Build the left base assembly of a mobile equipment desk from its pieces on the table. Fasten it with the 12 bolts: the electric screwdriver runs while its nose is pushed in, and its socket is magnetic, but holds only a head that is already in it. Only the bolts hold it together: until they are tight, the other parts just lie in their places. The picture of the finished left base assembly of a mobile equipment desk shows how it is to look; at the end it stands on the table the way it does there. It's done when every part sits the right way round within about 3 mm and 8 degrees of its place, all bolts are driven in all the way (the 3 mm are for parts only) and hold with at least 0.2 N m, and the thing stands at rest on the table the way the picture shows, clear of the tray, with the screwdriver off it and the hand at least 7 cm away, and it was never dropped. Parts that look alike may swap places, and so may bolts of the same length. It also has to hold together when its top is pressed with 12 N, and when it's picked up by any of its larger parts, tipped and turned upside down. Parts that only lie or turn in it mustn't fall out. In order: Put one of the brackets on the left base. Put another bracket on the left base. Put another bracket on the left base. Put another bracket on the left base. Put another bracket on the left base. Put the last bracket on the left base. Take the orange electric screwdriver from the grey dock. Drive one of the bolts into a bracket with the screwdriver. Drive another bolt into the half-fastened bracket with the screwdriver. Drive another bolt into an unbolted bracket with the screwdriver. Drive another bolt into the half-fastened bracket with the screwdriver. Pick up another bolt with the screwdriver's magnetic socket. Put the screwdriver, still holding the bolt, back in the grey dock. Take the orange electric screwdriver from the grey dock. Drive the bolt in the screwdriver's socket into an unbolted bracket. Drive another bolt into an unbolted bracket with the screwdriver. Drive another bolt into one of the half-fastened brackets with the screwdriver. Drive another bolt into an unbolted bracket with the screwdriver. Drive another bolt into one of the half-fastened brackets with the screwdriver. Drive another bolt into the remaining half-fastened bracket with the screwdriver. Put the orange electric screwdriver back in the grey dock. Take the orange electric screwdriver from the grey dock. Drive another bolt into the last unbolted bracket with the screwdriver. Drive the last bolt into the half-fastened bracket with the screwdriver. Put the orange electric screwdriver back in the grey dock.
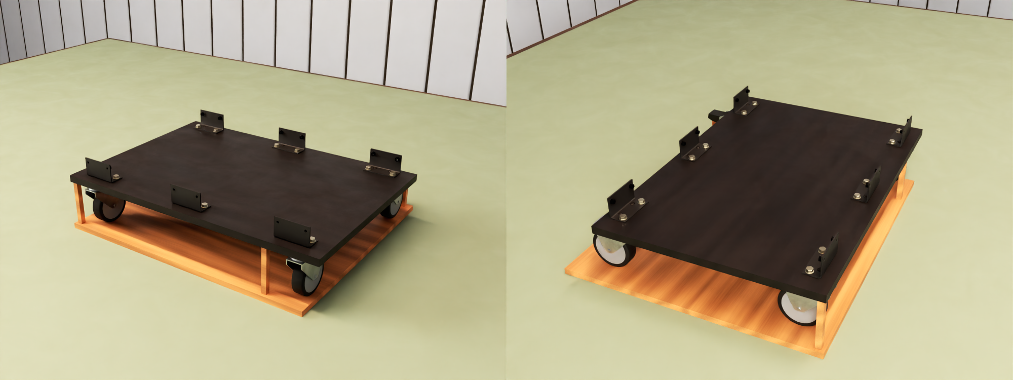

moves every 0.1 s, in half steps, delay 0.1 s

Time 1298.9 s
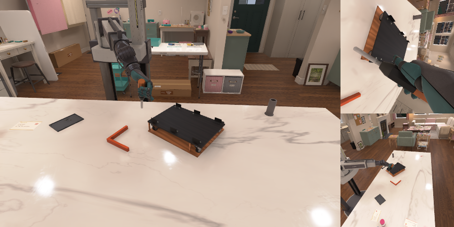C531 R465596434483568428597524500000t565596579i521541586m505533578r489531573l472539572e440549491

R408528490520494506500
R406526491518494508500
R404528493518494508500
R405530495520494508500
R403534497520494508500
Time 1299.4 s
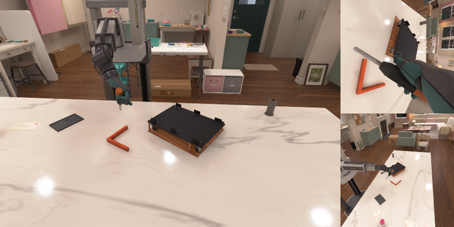C531 R440604432483577439595529511000t565596579i521541586m505533578r489531573l472539572e420551482

R403536497520494508500
R403538497521494510500
R408536501521494510500
R408538502521494510500
R407540499521494512500
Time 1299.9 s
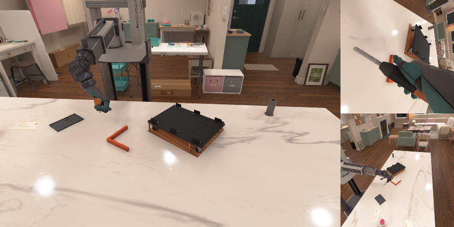C531 R415614432482585451592533523000t565596579i521541586m505533578r489531573l472539572e400556473

R408544494524494513500
R413548497525492513500
R418552500525490513500
R429552504524490515500
R440548506522492515500
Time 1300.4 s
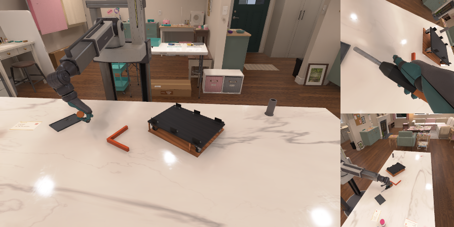C531 R392628433476591467586536537000t565596579i521541586m505533578r489531573l472539572e384565461

R454538506517496511500
R466526504512498506500
R478514501
R488506501503500503500
hold
